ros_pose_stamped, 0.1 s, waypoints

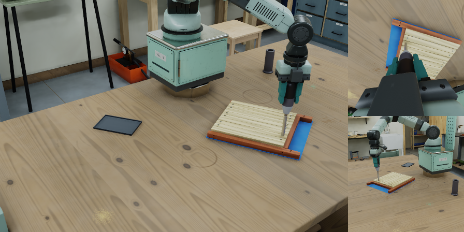R 521 6 171, -1 1 -100, -56 -83 0, 36. Camera 1258 -960 778, -71 50 -50, 58 82 0
pose: {position: {x: 0.5210, y: 0.0056, z: 0.1709}, orientation: {x: -0.956, y: 0.292, z: 0.006, w: 0.003}}
gripper: {position: 0.0363}

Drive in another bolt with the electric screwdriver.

pose: {position: {x: 0.5188, y: 0.0051, z: 0.1679}, orientation: {x: -0.956, y: 0.293, z: 0.000, w: 0.000}}
gripper: {position: 0.0263}
